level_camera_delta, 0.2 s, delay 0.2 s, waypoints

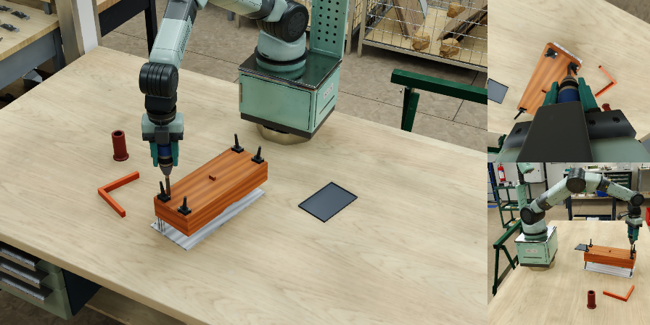R -190 993 1316, 0 100 -1, -100 0 -3, 37. Camera 1239, 0 61 80, 100 0 0

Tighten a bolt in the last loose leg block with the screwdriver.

R501504500499500500490
